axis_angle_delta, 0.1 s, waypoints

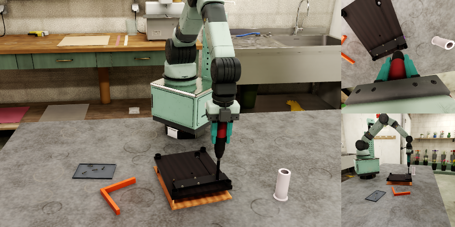R 326 381 219, 1 0 -100, -68 74 -1, 34. Camera 1141 840 712, -71 -58 -40, -63 78 0

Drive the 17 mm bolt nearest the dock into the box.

position: 0.0 0.0 -0.2; rotation: 0.42 0.60 -0.68 0.1; gripper: 0.0
